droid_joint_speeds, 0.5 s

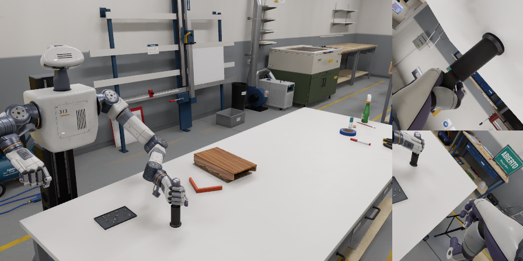R joints 40 62 -11 116 73 -92 13, 502 -340 257, 0 0 -100, 94 34 0, 30, tips 16 16 107, 16 79 108, 6 44 74, -10 40 66, -21 39 60. L joints 46 23 -57 83 -22 -43 -21, 758 138 122, 85 52 -9, -51 85 15, 0, tips 35 -64 103, 20 -39 70, 5 -37 70, -9 -33 70, -22 -32 69. Torso joints 630. Base. Camera 1554 -719 815, -64 70 -33, 73 68 3

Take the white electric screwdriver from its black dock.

[0.00, 0.00, -0.01, -0.01, 0.00, 0.00, -0.01, 0.69, 0.000, 0.000, 0.000, 0.000, 0.000, 0.000, 0.000, 0.000, 0.000, 0.000, 0.000, 0.000, 0.000, 0.000, 0.000, 0.09, 0.01, 0.01, 0.03, 0.14, -0.05, -0.09, 1.00, 0.000, 0.000, 0.000, 0.000, -0.002, -0.004, 0.000, -0.005, -0.007, 0.000, 0.001, -0.005, 0.001, 0.001, -0.003, 0.000, 0.000, 0.000, 0.000]
